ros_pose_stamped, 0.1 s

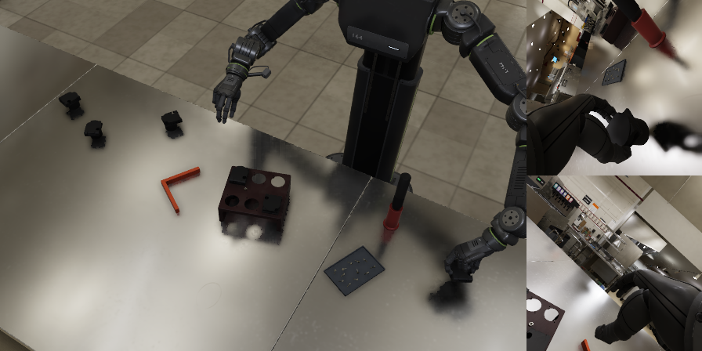R 547 -270 286, 49 7 -87, 86 12 50, 56, tips 12 5 104, 20 74 105, 5 74 106, -9 34 55, -18 33 50. L 559 468 81, 24 13 -96, -46 89 0, 45, tips 13 -11 105, 20 -68 105, 6 -69 105, -8 -36 47, -18 -35 43. Base. Camera 1447 371 1326, -56 -32 -76, -50 87 0
right_pose: {position: {x: 0.5469, y: -0.2702, z: 0.2857}, orientation: {x: 0.636, y: 0.728, z: 0.193, w: 0.169}}
right_gripper: {position: 0.0562}
right_thumb: {thumb_x: 0.0125, thumb_y: 0.0049, thumb_z: 0.1044}
right_index: {index_x: 0.0199, index_y: 0.0739, index_z: 0.1052}
right_middle: {middle_x: 0.0049, middle_y: 0.0736, middle_z: 0.1055}
right_ring: {ring_x: -0.0086, ring_y: 0.0336, ring_z: 0.0553}
right_little: {little_x: -0.0179, little_y: 0.0327, little_z: 0.0500}
left_pose: {position: {x: 0.5592, y: 0.4680, z: 0.0809}, orientation: {x: -0.236, y: 0.962, z: 0.035, w: 0.134}}
left_gripper: {position: 0.0450}
left_thumb: {thumb_x: 0.0128, thumb_y: -0.0111, thumb_z: 0.1045}
left_index: {index_x: 0.0202, index_y: -0.0683, index_z: 0.1053}
left_middle: {middle_x: 0.0057, middle_y: -0.0690, middle_z: 0.1052}
left_ring: {ring_x: -0.0083, ring_y: -0.0360, ring_z: 0.0468}
left_little: {little_x: -0.0180, little_y: -0.0346, little_z: 0.0430}
base: {forward: 0.0000, left: 0.0000, turn_left: 0.000}

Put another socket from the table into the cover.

right_pose: {position: {x: 0.5467, y: -0.2702, z: 0.2858}, orientation: {x: 0.636, y: 0.728, z: 0.194, w: 0.169}}
right_gripper: {position: 0.0565}
right_thumb: {thumb_x: 0.0121, thumb_y: 0.0044, thumb_z: 0.1044}
right_index: {index_x: 0.0198, index_y: 0.0743, index_z: 0.1052}
right_middle: {middle_x: 0.0049, middle_y: 0.0735, middle_z: 0.1055}
right_ring: {ring_x: -0.0086, ring_y: 0.0336, ring_z: 0.0554}
right_little: {little_x: -0.0179, little_y: 0.0327, little_z: 0.0501}
left_pose: {position: {x: 0.5573, y: 0.4475, z: 0.1408}, orientation: {x: -0.232, y: 0.964, z: 0.033, w: 0.130}}
left_gripper: {position: 0.0302}
left_thumb: {thumb_x: 0.0138, thumb_y: -0.0271, thumb_z: 0.1024}
left_index: {index_x: 0.0192, index_y: -0.0610, index_z: 0.1048}
left_middle: {middle_x: 0.0053, middle_y: -0.0608, middle_z: 0.1039}
left_ring: {ring_x: -0.0083, ring_y: -0.0357, ring_z: 0.0468}
left_little: {little_x: -0.0175, little_y: -0.0339, little_z: 0.0439}
base: {forward: 0.0000, left: -0.0001, turn_left: 0.000}
